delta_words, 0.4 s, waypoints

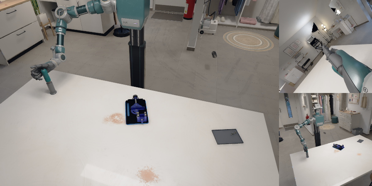R -622 687 938, 31 10 -94, -95 -2 -32, 0, tips 64 96 80, 23 80 105, 4 84 111, -13 78 105, -32 68 91. Base. Camera 886, 0 66 75, 100 0 0

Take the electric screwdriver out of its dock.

R left 110 up 14 away 70 tipnear 5 tipright 3t501500499i500500500m500500500r500500500l500500500 B500500500
